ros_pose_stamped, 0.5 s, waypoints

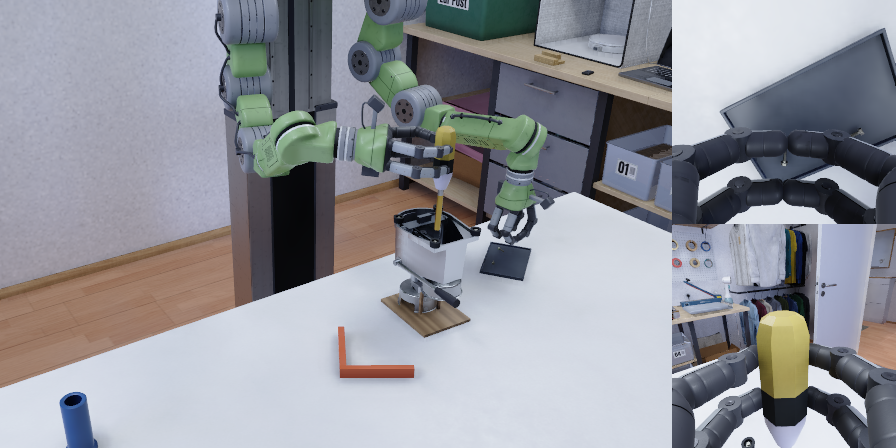R 610 -116 1133, 64 76 -7, 76 -64 0, 26, tips 18 -21 146, 18 21 145, -18 21 146, -18 -21 145. L 472 254 799, 0 0 -100, 13 -99 0, 0, tips 18 9 128, 18 -6 126, -18 -7 127, -18 6 126. Base. Camera 1478 -949 1597, -73 51 -45, 57 82 1
right_pose: {position: {x: 0.6095, y: -0.1155, z: 1.1332}, orientation: {x: -0.663, y: -0.308, z: -0.619, w: 0.287}}
right_gripper: {position: 0.0261}
right_thumb: {thumb_x: 0.0178, thumb_y: -0.0211, thumb_z: 0.1457}
right_index: {index_x: 0.0184, index_y: 0.0210, index_z: 0.1455}
right_middle: {middle_x: -0.0184, middle_y: 0.0211, middle_z: 0.1459}
right_ring: {ring_x: -0.0184, ring_y: -0.0211, ring_z: 0.1455}
left_pose: {position: {x: 0.4723, y: 0.2536, z: 0.7991}, orientation: {x: -0.998, y: -0.063, z: 0.001, w: 0.001}}
left_gripper: {position: 0.0000}
left_thumb: {thumb_x: 0.0184, thumb_y: 0.0088, thumb_z: 0.1275}
left_index: {index_x: 0.0184, index_y: -0.0056, index_z: 0.1261}
left_middle: {middle_x: -0.0184, middle_y: -0.0069, middle_z: 0.1266}
left_ring: {ring_x: -0.0184, ring_y: 0.0064, ring_z: 0.1263}
base: {forward: 0.0000, left: 0.0000, turn_left: 0.000}

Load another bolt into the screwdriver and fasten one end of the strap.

right_pose: {position: {x: 0.6087, y: -0.1158, z: 1.1343}, orientation: {x: -0.663, y: -0.309, z: -0.619, w: 0.287}}
right_gripper: {position: 0.0112}
right_thumb: {thumb_x: 0.0175, thumb_y: 0.0104, thumb_z: 0.1304}
right_index: {index_x: 0.0194, index_y: -0.0243, index_z: 0.1164}
right_middle: {middle_x: -0.0174, middle_y: -0.0259, middle_z: 0.1149}
right_ring: {ring_x: -0.0174, ring_y: 0.0230, ring_z: 0.1193}
left_pose: {position: {x: 0.4722, y: 0.2501, z: 0.7593}, orientation: {x: -1.000, y: -0.004, z: 0.002, w: 0.003}}
left_gripper: {position: 0.0096}
left_thumb: {thumb_x: 0.0184, thumb_y: 0.0132, thumb_z: 0.1302}
left_index: {index_x: 0.0184, index_y: -0.0130, index_z: 0.1304}
left_middle: {middle_x: -0.0184, middle_y: -0.0128, middle_z: 0.1302}
left_ring: {ring_x: -0.0184, ring_y: 0.0132, ring_z: 0.1303}
base: {forward: -0.0002, left: 0.0000, turn_left: 0.000}
